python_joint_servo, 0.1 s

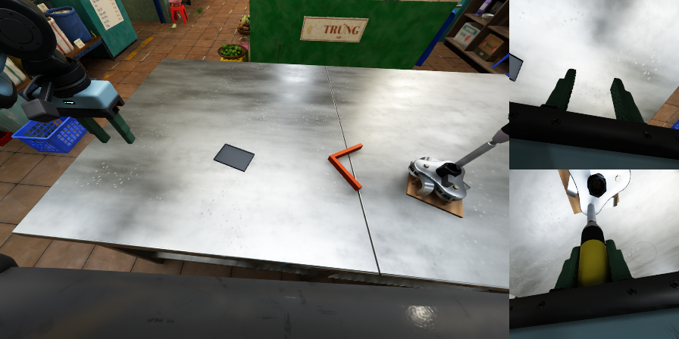R joints 4 123 20 83 -66 74 -144, 531 -543 227, 15 -9 -98, 51 86 0, 32. L joints 119 61 -72 108 93 -104 47, 489 333 171, 1 0 -100, -1 100 0, 49. Torso joints 329. Base. Camera 210 4 459, 58 3 -82, 5 -100 0
right.servo_j([0.071, 2.150, 0.352, 1.447, -1.144, 1.296, -2.507])
right.gripper.move(0.032)
left.servo_j([2.077, 1.068, -1.261, 1.883, 1.625, -1.822, 0.825])
left.gripper.move(0.049)
torso.move(0.329)
base.move(0.000, 0.000, 0.000)

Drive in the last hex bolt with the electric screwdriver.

right.servo_j([0.064, 2.144, 0.350, 1.454, -1.144, 1.287, -2.502])
right.gripper.move(0.001)
